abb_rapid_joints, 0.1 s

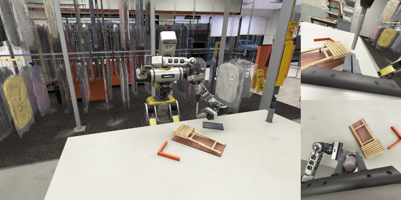R joints 120 2 -100 80 104 -73 52, 476 96 297, 35 17 -92, 42 -91 -1, 28. L joints 28 31 -23 80 -62 77 -81, 468 104 112, 0 -99 -14, -100 0 0, 2. Torso joints 350. Base. Camera 1436 -471 630, -92 22 -34, 24 97 -2
T_ROB_R: MoveAbsJ [120.3,1.9,-100.2,79.8,103.5,-73.0,52.4], vmax, fine, tool0;
T_ROB_R: g_MoveTo 27.6;
T_ROB_L: MoveAbsJ [27.7,31.2,-23.0,80.3,-62.0,77.1,-81.1], vmax, fine, tool0;
T_ROB_L: g_MoveTo 2.0;
Set_torso [349.7];
Set_base [0.0,0.0,0.0];

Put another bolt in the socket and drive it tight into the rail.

T_ROB_R: MoveAbsJ [119.7,2.1,-100.7,81.0,102.5,-72.1,53.5], vmax, fine, tool0;
T_ROB_R: g_MoveTo 0.3;
T_ROB_L: g_MoveTo 2.9;
